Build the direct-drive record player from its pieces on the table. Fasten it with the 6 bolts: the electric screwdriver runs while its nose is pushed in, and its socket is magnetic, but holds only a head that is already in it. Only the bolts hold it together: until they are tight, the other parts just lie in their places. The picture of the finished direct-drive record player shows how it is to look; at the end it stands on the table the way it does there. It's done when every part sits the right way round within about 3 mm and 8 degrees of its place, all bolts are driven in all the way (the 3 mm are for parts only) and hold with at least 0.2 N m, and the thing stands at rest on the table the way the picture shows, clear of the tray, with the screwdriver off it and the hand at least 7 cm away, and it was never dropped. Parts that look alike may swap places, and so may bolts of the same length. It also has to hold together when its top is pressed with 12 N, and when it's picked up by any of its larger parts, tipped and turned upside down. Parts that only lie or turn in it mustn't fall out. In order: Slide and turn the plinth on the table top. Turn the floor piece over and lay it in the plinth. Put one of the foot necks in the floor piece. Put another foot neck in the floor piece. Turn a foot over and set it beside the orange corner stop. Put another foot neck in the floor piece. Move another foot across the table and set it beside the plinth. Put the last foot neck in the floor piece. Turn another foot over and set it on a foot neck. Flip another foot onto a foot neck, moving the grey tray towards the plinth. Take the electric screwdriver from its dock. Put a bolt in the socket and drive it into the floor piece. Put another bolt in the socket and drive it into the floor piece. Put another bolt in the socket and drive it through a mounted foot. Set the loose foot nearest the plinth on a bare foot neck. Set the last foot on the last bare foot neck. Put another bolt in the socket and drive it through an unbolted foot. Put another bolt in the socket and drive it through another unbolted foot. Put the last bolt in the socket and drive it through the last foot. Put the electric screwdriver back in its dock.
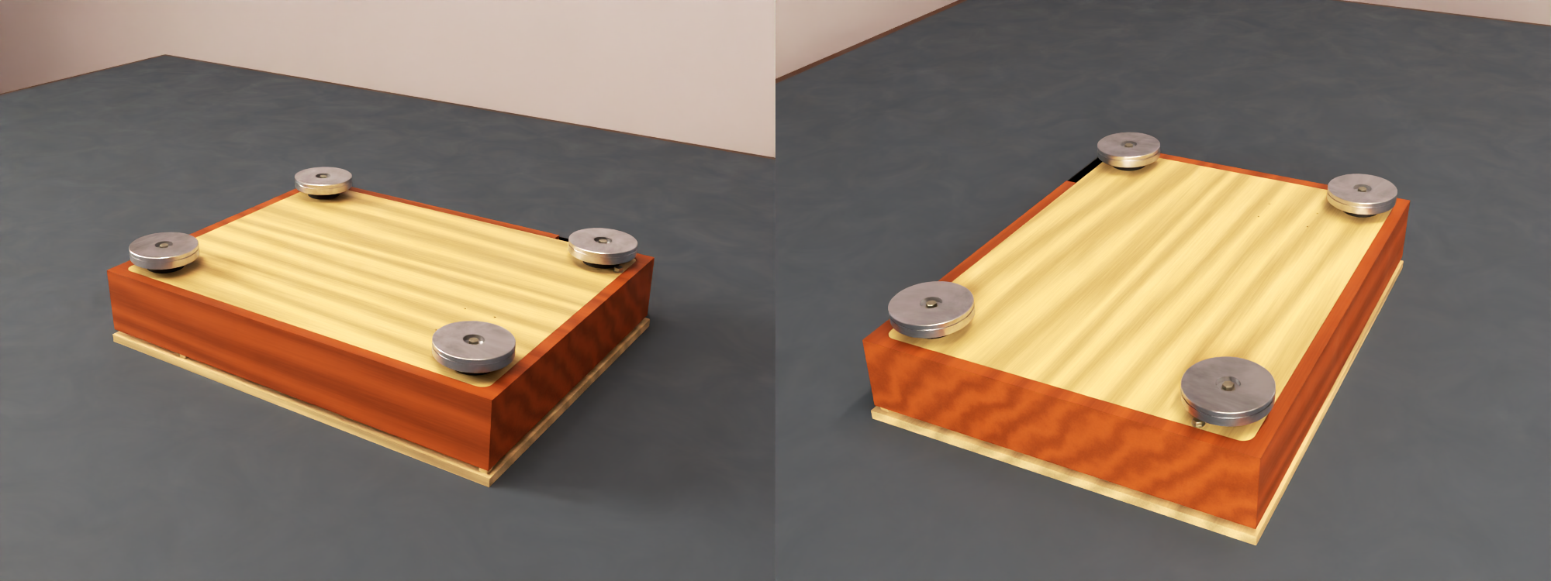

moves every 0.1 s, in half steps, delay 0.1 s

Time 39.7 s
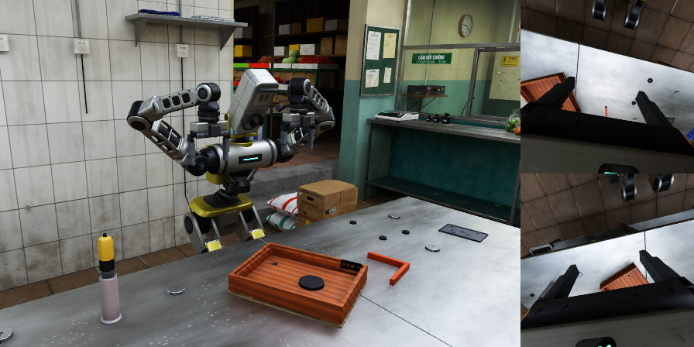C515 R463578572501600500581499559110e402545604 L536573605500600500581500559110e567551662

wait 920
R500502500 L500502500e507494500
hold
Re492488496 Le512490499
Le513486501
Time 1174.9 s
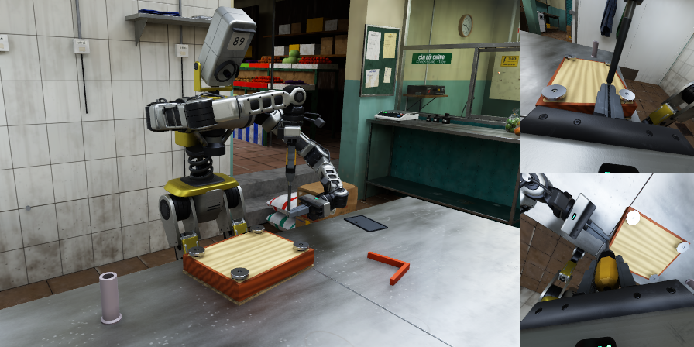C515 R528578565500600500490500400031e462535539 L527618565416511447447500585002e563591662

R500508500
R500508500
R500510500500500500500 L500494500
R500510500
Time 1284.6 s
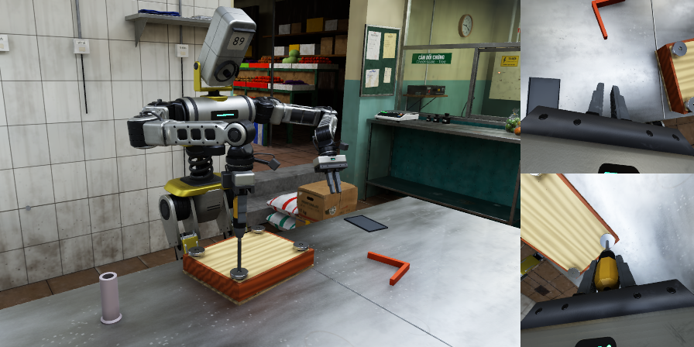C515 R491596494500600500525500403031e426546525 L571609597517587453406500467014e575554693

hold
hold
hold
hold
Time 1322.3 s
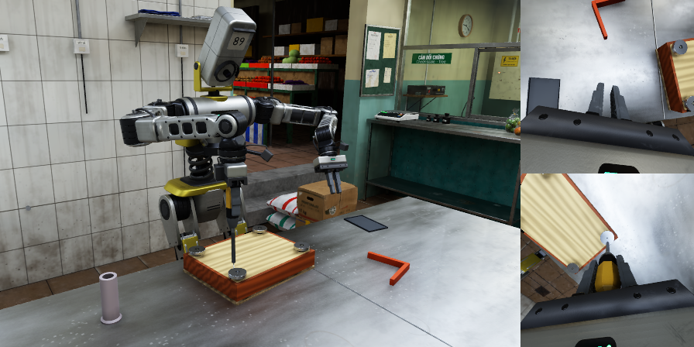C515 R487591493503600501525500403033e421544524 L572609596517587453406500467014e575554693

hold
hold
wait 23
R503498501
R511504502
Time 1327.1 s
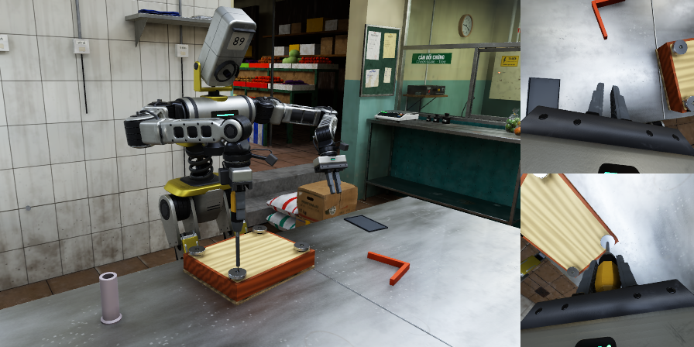C515 R490594493503600501525500403033e424546525 L572609596517587453406500467014e575554693

hold
hold
hold
hold
hold
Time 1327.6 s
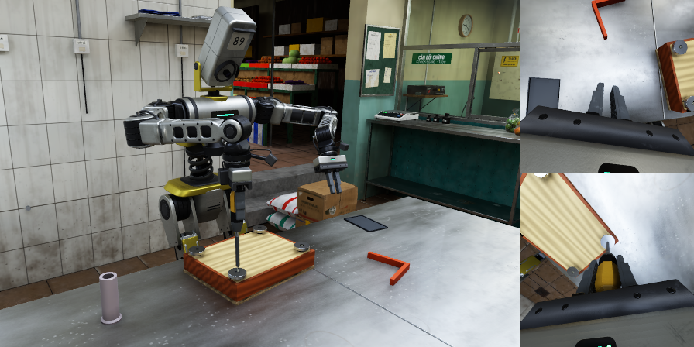C515 R490594493503600501525500403033e424546525 L572609596517587453406500467014e575554693

hold
hold
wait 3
R503502501
R506504501
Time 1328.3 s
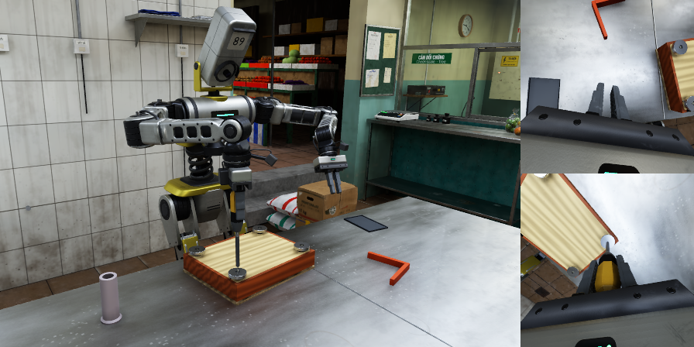C515 R490594493503600501525500403033e424546525 L572609596517587453406500467014e575554693

R503504501
R500504500
hold
R500504500
R500506500
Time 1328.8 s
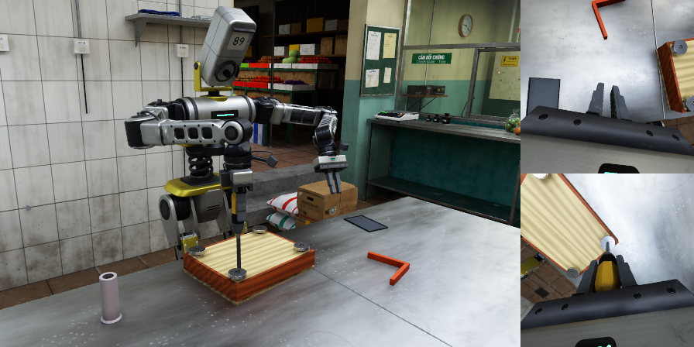C515 R491595493503600501525500403033e424546525 L572609596517587453406500467014e575554693

R498508501
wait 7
L500500500
hold
hold
hold
R499502498
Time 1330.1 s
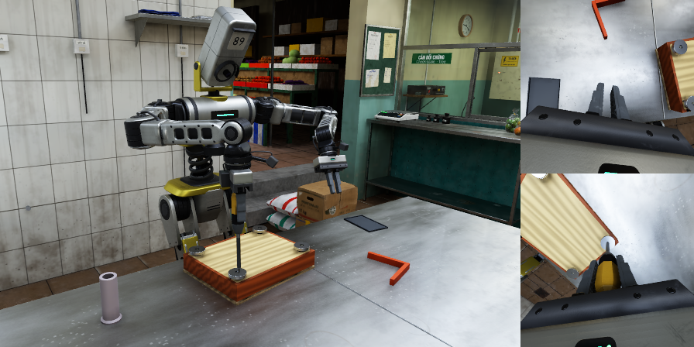C515 R491595493504600500525499403033e424546525 L571609597517587453406500467014e575554693

R501500497
R500500500
R499500503
R498500504
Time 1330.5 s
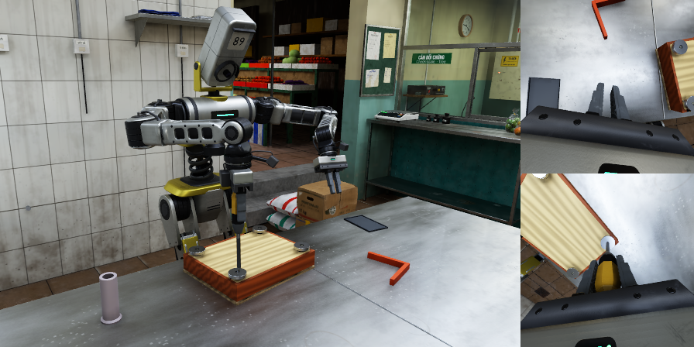C515 R491595493503600500525500403033e424546525 L572609596517587453406500467014e575554693

R496500501
hold
R501500497
R503500498
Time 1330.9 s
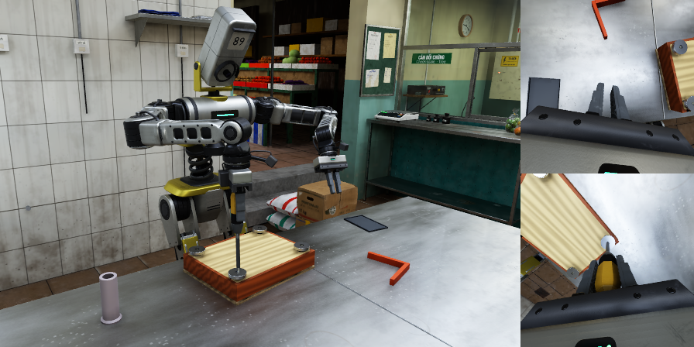C515 R490595493504600501525500403033e424546525 L572609597517587453406500467014e575554693

R504500499
R501500502
R498502501
hold
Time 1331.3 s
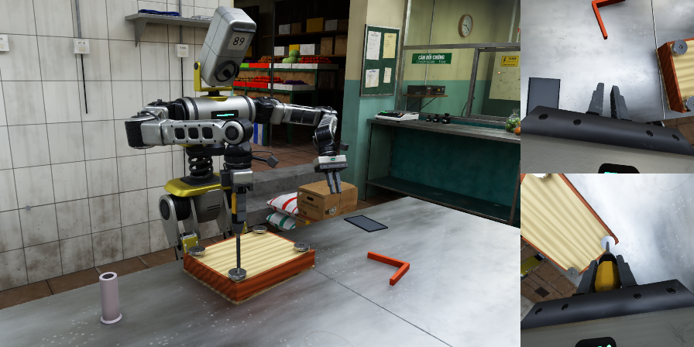C515 R490595493503600501525500403033e424546525 L572609597517587453406500467014e575554693

R501500497
R502502499
hold
hold
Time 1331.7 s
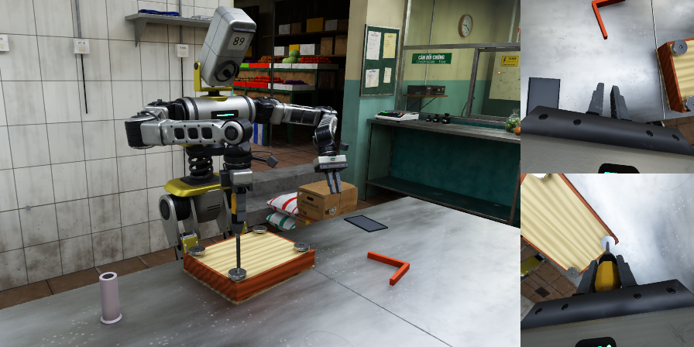C515 R491595493503600501525500403033e424546525 L572609597517587453406500467014e575554693

R498502501
hold
hold
R500504500
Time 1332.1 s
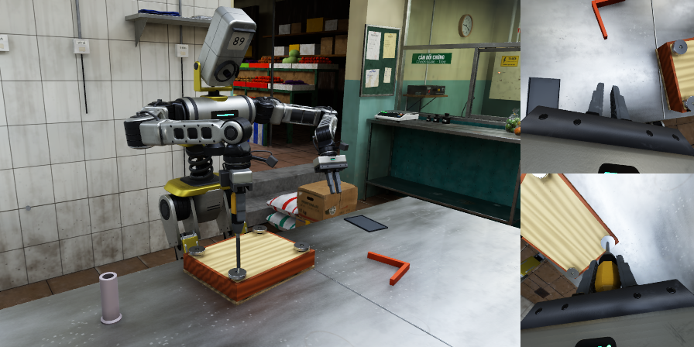C515 R490595493504600501525500403033e424546525 L571609597517587453406500467014e575554693

hold
hold
R500504500
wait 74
L500500500500500500505
L485502486500506500500
R502502499 L465506463500514500508e510508462
R502500499 L446510442497522499500
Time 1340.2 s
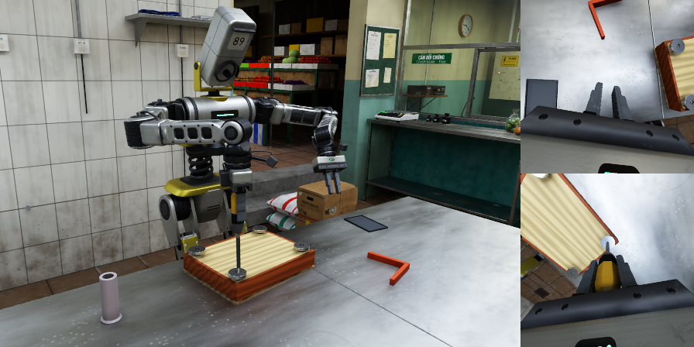C515 R490595493503600501525500403033e424546525 L568609593514587452404500472026e576555689

L433510429494526499507
L428512426492526498500
L430512422490524499507e505526422
Re497496499 L429512420487522499500
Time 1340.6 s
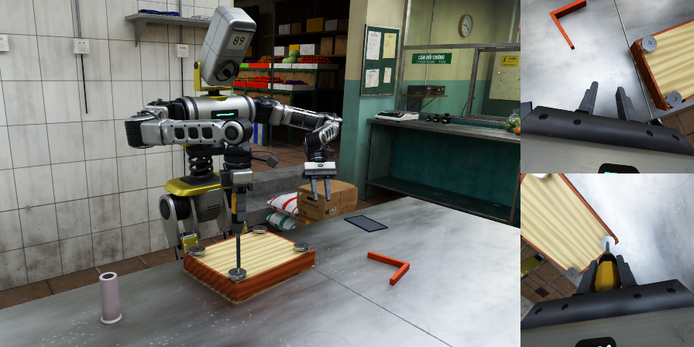C515 R491595493503600501525500403033e424546525 L553612577505584446400500491040e578561673

L427508421484522498507
L426508422481520501500
L426510422479518502507
L426508419477516501500
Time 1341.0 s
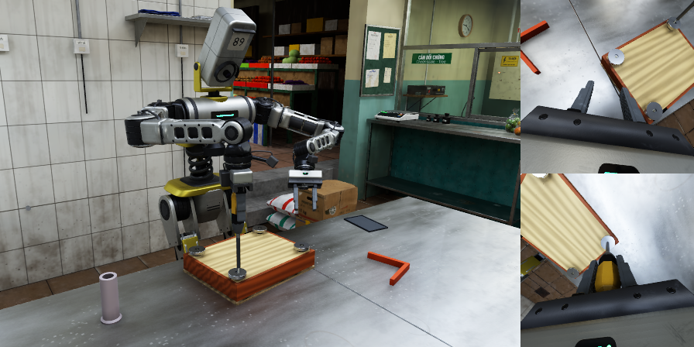C515 R491595493503600501525500403033e424545525 L537614559496576435400500506054e575569657

L427506417474516501506
L427506417471514503500e465544444
L425508418467512505507
L426508419466510506500
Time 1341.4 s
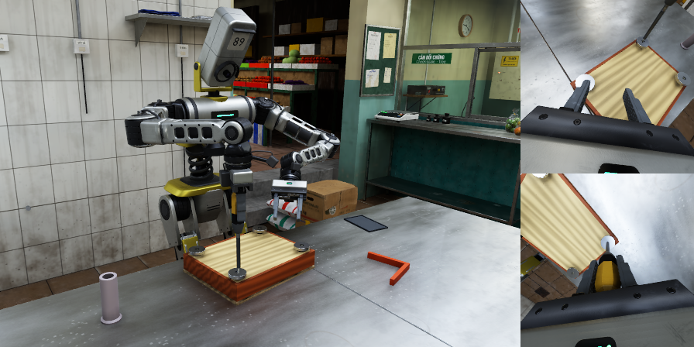C515 R491595493503600501525500403033e424545525 L520616541487561422401500517067e567579645

L429504420464508507507
L434502427466506506500e408600485
L445502440470504506500e378620505
L458506451473502506500e372604511
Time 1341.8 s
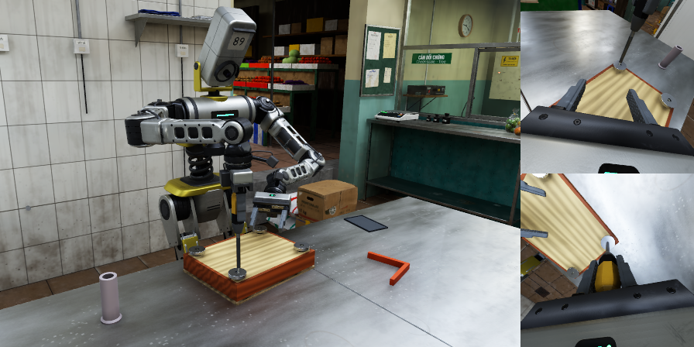C515 R491595493503600501525500403033e424545525 L505616525479539410403500522074e547599640

L460508452473500506505e382572500
L457510447470500506500
L459512453472500505500
L473518470479498505500
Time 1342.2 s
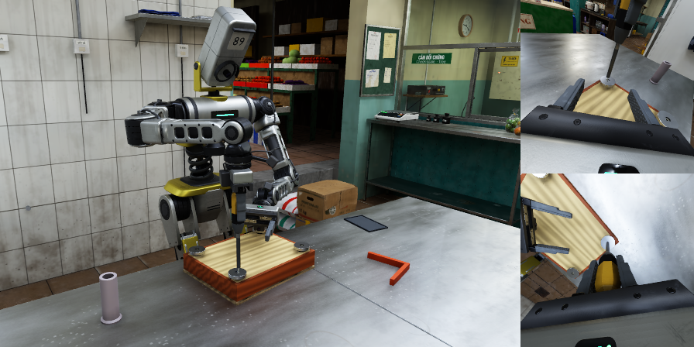C515 R491595493503600501525500403033e424545525 L495618515477519405403500524079e526609637

L488520486488498503500
hold
L502504499500500500504
hold
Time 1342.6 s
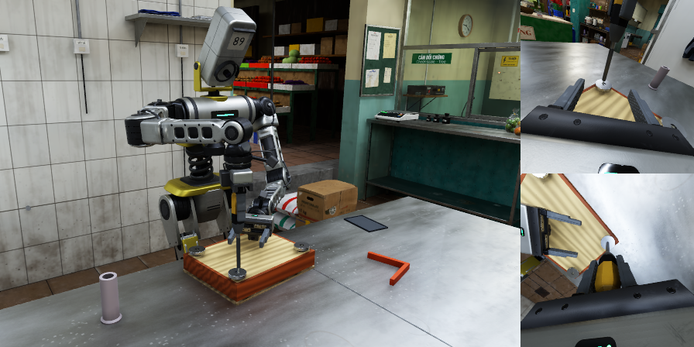C515 R491595493503600501525500403033e424545525 L494621513477514404403500523083e522609636

L500502500500500500497
hold
L500500500
hold
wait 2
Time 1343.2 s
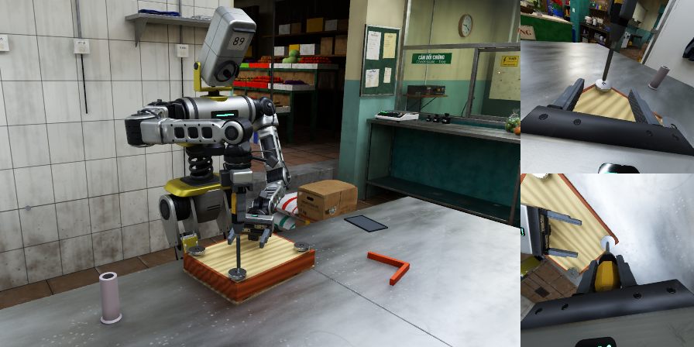C515 R491595493503600501525500403033e424545525 L494621513477514404403500523080e522609636

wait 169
R502498499
R506496501499500503500
R504494502
R500494500
R496494498
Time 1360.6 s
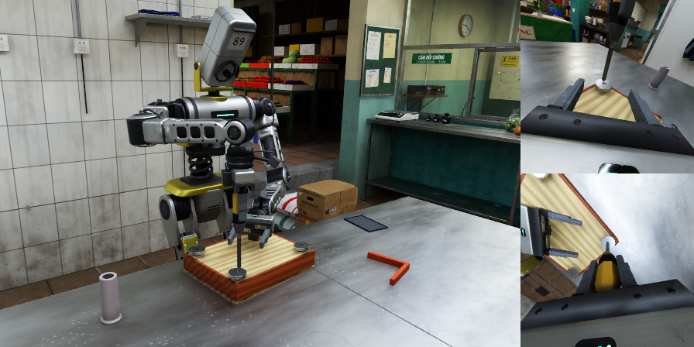C515 R491594493502600500525500403033e425545525 L494621513477514404403500523080e522609636

R496496498
R497498499
hold
hold
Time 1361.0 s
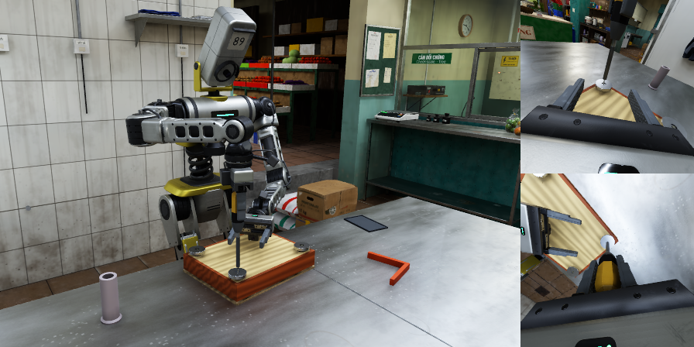C515 R490594493502600501525500403033e425545525 L494621513477514404403500523080e522609636

hold
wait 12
R498500501
R498502501
hold
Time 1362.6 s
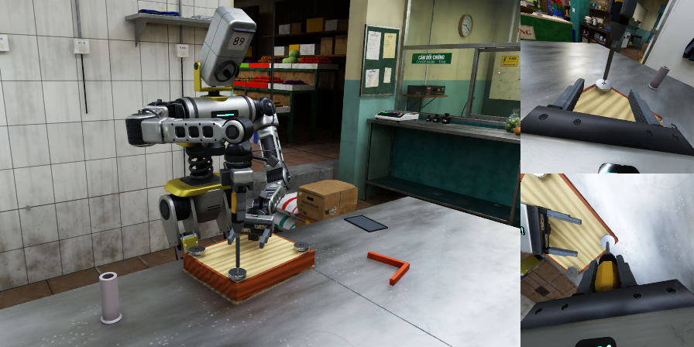C515 R490594493502600500525500403033e425545525 L494621513477514404403500523080e522609636

R500502500
R498502501
hold
hold
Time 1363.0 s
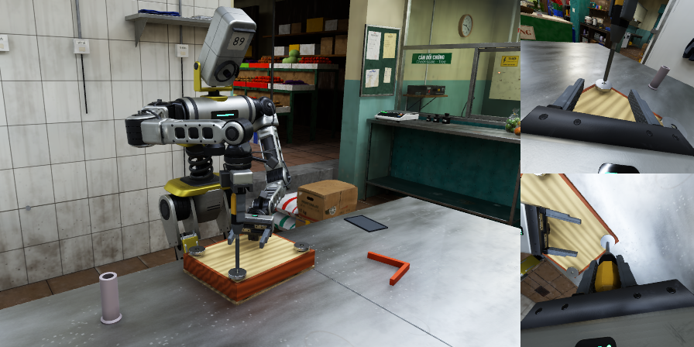C515 R490595493502600500525500403033e424545525 L494621513477514404403500523080e522609636

R500498500
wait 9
R501500502
R503502501
R503504501
R503504501
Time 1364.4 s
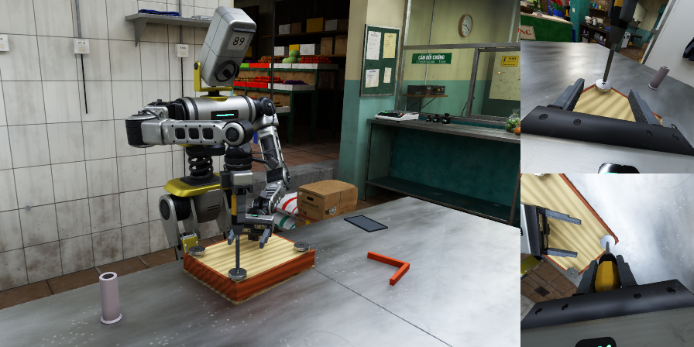C515 R491596493502600501525500403033e425545525 L494621513477514404403500523080e522609636

R501502502
hold
R500500500
hold
hold
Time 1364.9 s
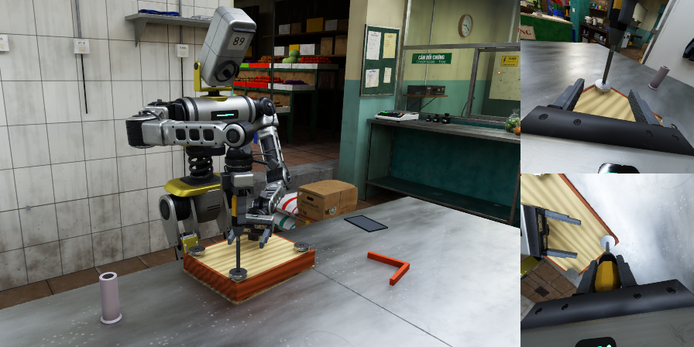C515 R491597493502600500525500403033e425546525 L494621513477514404403500523080e522609636

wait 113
R498500501
R497502499
hold
R500502500
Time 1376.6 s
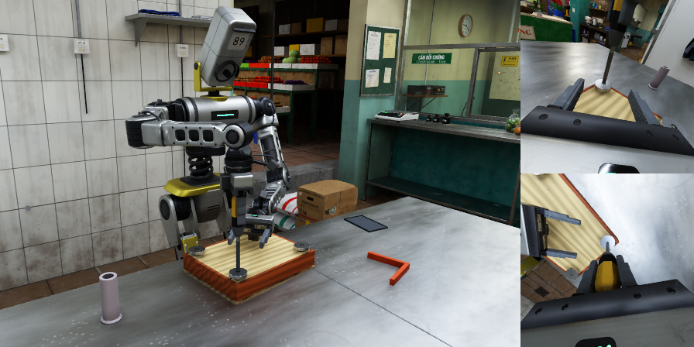C515 R490597493502600501525500403033e425546525 L494621513477514404403500523080e522609636

R500502500
hold
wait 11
R501498497
R502498499
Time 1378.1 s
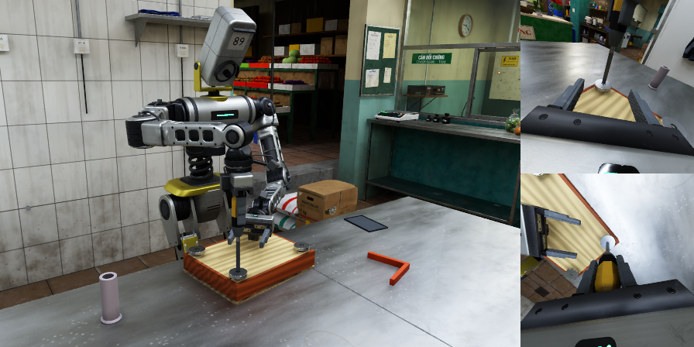C515 R491597493502600501525500403033e425546525 L494621513477514404403500523080e522609636

R501500502
hold
R497498499
hold
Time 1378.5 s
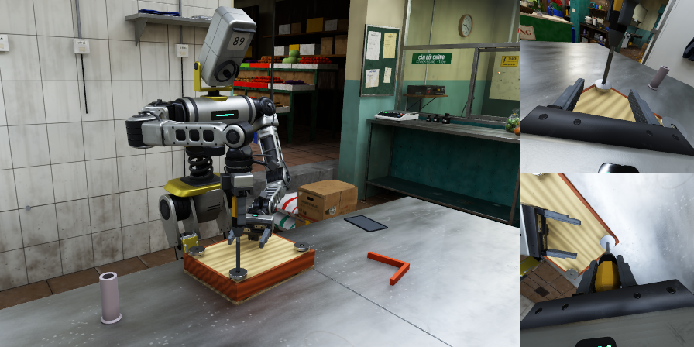C515 R491597493502600500525500403033e424546525 L494621513477514404403500523080e522609636

R499498496
R501498497
R503498501
R502498503
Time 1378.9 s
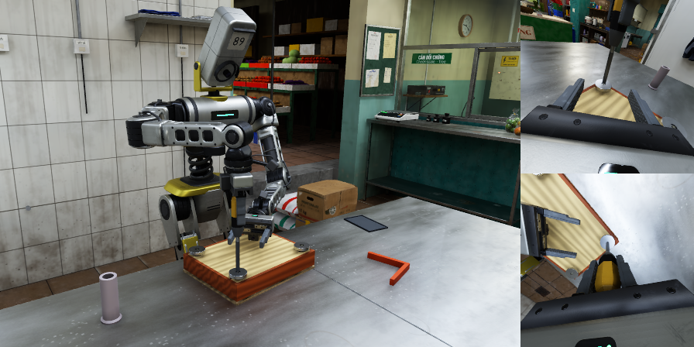C515 R491597493502600501525500403033e425546525 L494621513477514404403500523080e522609636

R498498504
R497498499
R498498497
R501500497
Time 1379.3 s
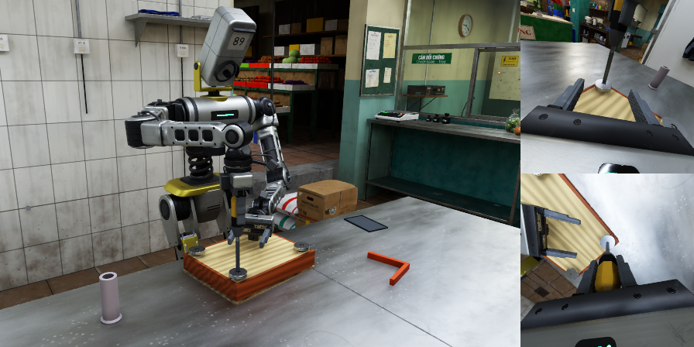C515 R490597493502600501525500403033e424546525 L494621513477514404403500523080e522609636

R503500501
hold
hold
R498500501
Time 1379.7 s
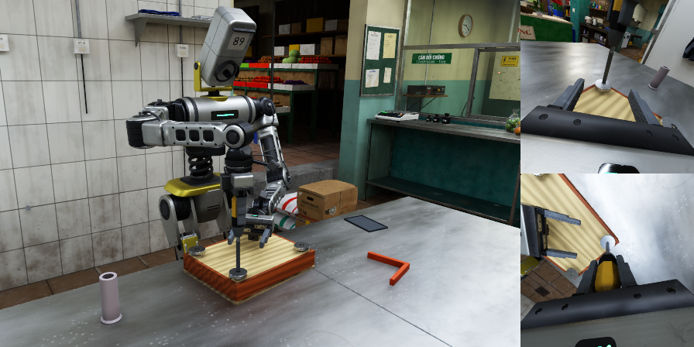C515 R491597493502600501525500403033e425546525 L494621513477514404403500523080e522609636

hold
R499502498
hold
hold
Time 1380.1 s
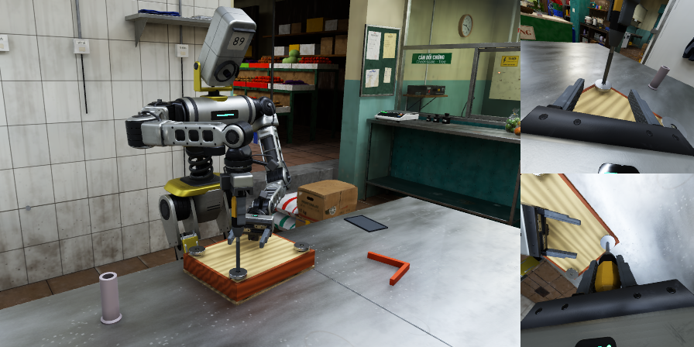C515 R491597493502600501525500403033e425546525 L494621513477514404403500523080e522609636

R500504500
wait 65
R499500498
R499498498
hold
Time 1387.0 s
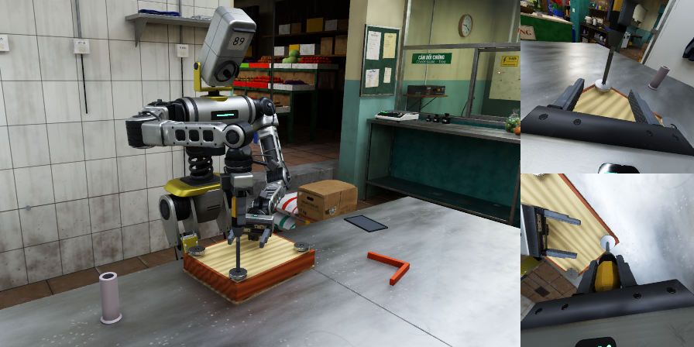C515 R491597493502600501525500403033e425546525 L494621513477514404403500523080e522609636

R499498498
hold
R500500500
R500502500
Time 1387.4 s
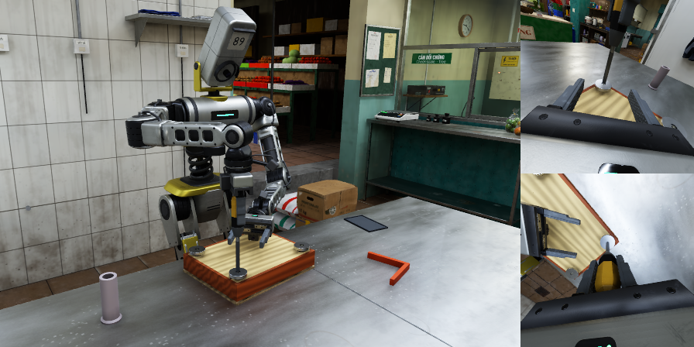C515 R490597493502600501525500403033e425546525 L494621513477514404403500523080e522609636

hold
hold
hold
hold
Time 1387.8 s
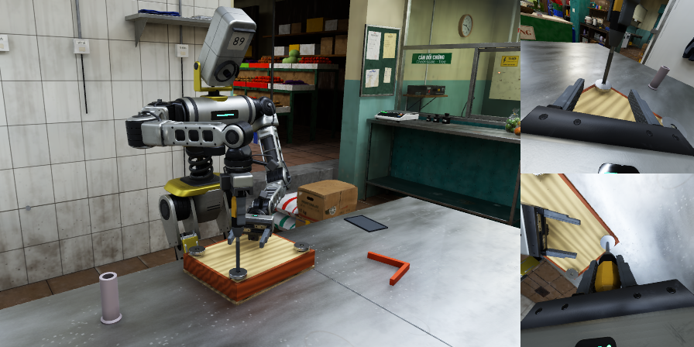C515 R490597493502600501525500403033e425546525 L494621513477514404403500523080e522609636

hold
hold
hold
hold
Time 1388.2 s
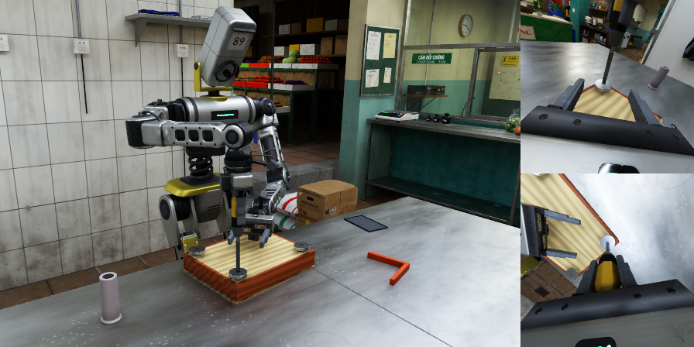C515 R490597493502600501525500403033e425546525 L494621513477514404403500523080e522609636

R499502498
hold
hold
hold
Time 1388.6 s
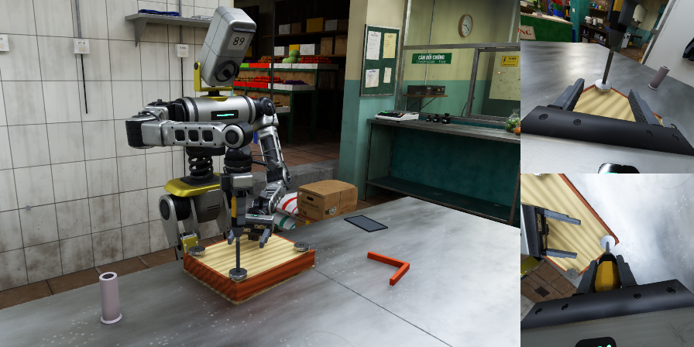C515 R490597493502600501525500403033e425546525 L494621513477514404403500523080e522609636

hold
hold
hold
hold
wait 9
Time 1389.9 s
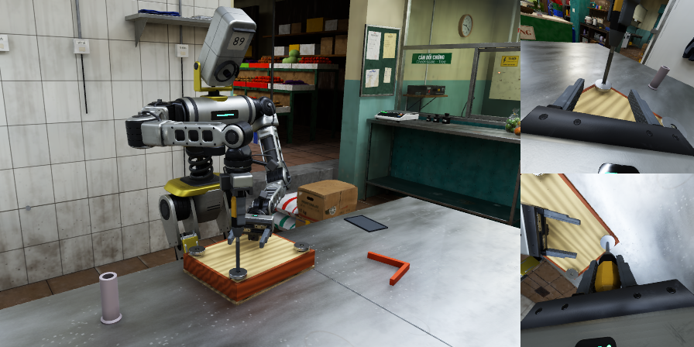C515 R490597493502600501525500403033e424546525 L494621513477514404403500523080e522609636

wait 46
R500504500
hold
R500506500
R500508500
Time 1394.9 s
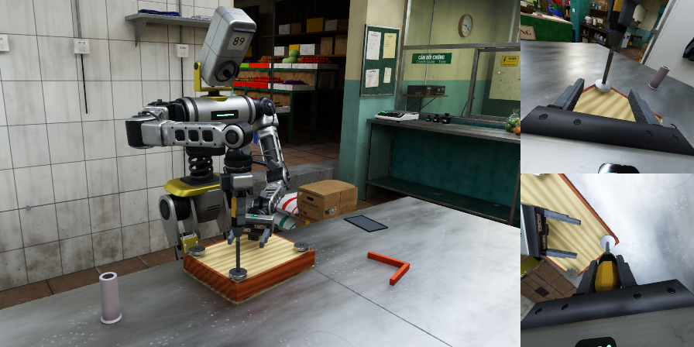C515 R490597493502600501525500403033e424546525 L494621513477514404403500523080e522609636

hold
hold
hold
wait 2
R500506500
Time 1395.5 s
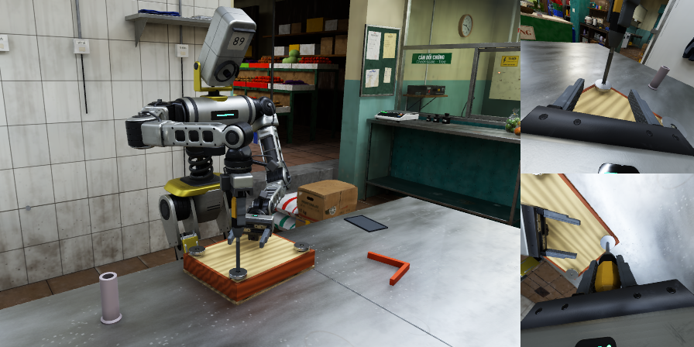C515 R490597493502600501525500403033e424546525 L494621513477514404403500523080e522609636

hold
hold
hold
R500508500
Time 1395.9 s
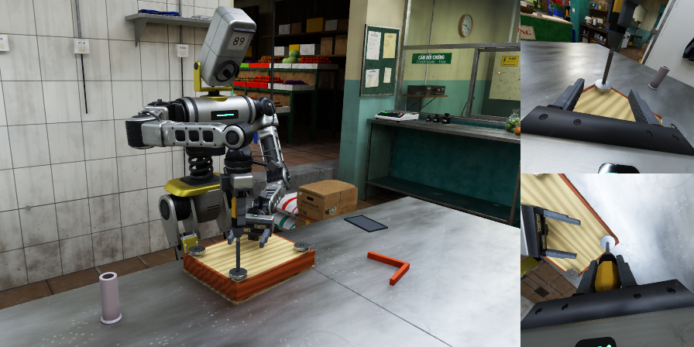C515 R490597493502600500525500403033e424546525 L494621513477514404403500523080e522609636

hold
hold
hold
hold
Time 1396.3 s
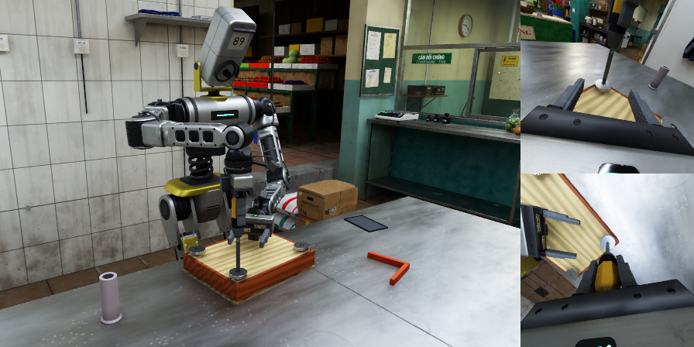C515 R491598493502600500525500403033e425546525 L494621513477514404403500523080e522609636

hold
hold
hold
R500504500
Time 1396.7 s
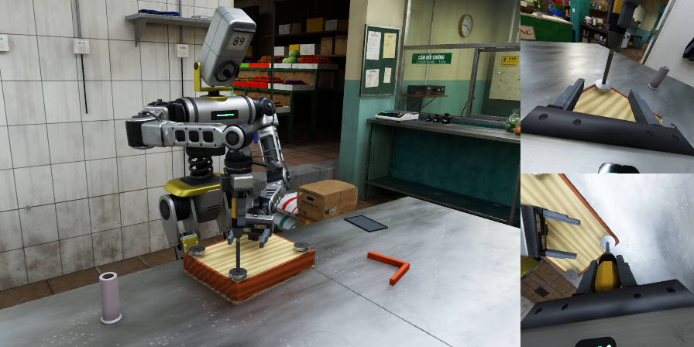C515 R491598493502600500525500403033e425546525 L494621513477514404403500523080e522609636

R500500500
R500498500
R500498500
hold
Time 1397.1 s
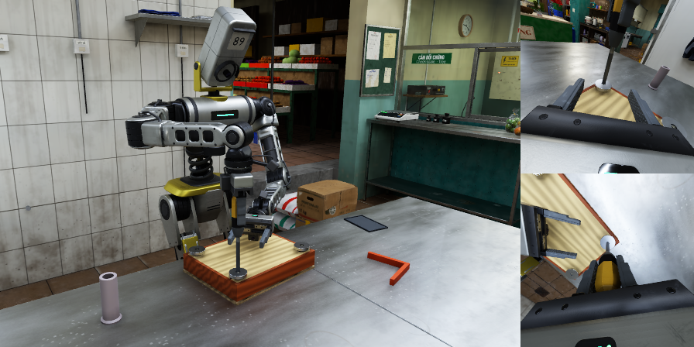C515 R491597493502600500525500403033e424546525 L494621513477514404403500523080e522609636

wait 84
R500502500
R498504501
R498508501
R500510500
hold
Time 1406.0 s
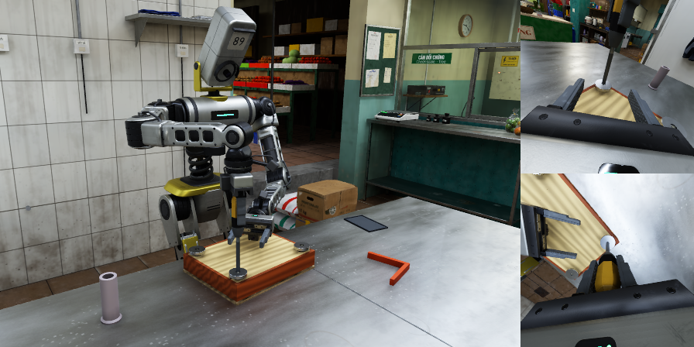C515 R490598494502600500525500403033e424546525 L494621513477514404403500523080e522609636

R500508500
hold
hold
hold
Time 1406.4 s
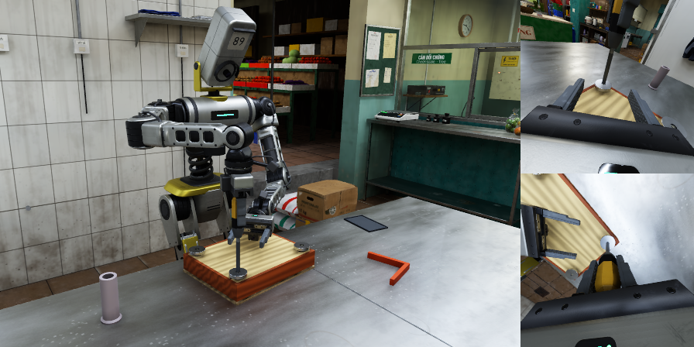C515 R491598493502600500525500403033e425546525 L494621513477514404403500523080e522609636

R500508500
hold
R500508500
hold
